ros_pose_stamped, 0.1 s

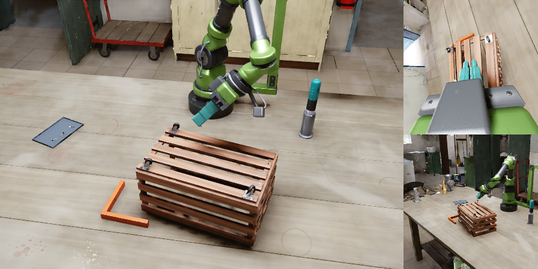R 409 30 232, 21 -68 -70, -92 11 -38, 6. Camera 1207 174 805, -78 -14 -61, -16 99 -1
pose: {position: {x: 0.4089, y: 0.0297, z: 0.2318}, orientation: {x: 0.559, y: -0.734, z: 0.360, w: 0.134}}
gripper: {position: 0.0062}

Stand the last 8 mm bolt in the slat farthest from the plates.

pose: {position: {x: 0.4218, y: 0.0791, z: 0.2331}, orientation: {x: 0.596, y: -0.688, z: 0.380, w: 0.166}}
gripper: {position: 0.0036}
